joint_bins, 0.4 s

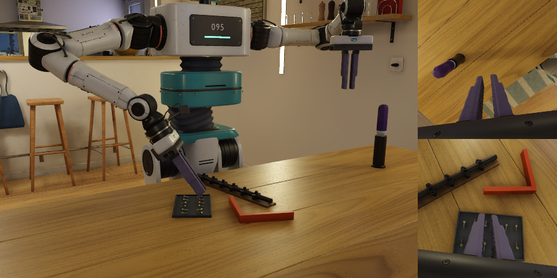R joints 54 72 -91 115 -113 30 -10, 421 -227 44, 35 45 -83, 83 -56 4, 12. L joints 76 82 -59 116 -84 106 4, 359 399 287, 0 0 -100, -50 -87 0, 15. Torso joints 400. Base. Camera 1261 -707 379, -84 51 -20, 52 86 0

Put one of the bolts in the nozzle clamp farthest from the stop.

125 126 122 122 123 113 143 24 128 128 128 128 128 128 128 30 128 128 128 128
